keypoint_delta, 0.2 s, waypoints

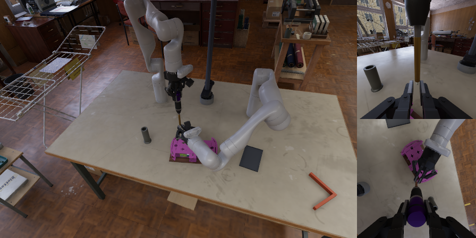R -54 600 786, 1 100 -1, -61 0 -79, 31. L -47 814 767, -43 23 87, 90 1 44, 13. Camera 1712, -6 69 72, 100 8 0

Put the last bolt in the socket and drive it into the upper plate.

R500494500490500487510500513 L504498491501500499501500499
